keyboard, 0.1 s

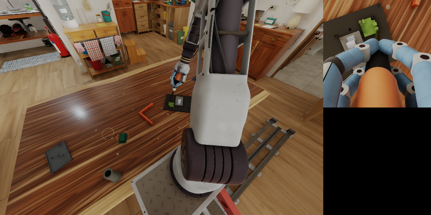R 99 465 597, -26 94 -24, -88 -13 46, 0, tips 20 -4 146, 18 9 146, -18 7 146, -18 -6 146. Base. Head -34 50. Camera 1383, 0 77 64, 100 0 0

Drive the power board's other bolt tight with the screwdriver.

-
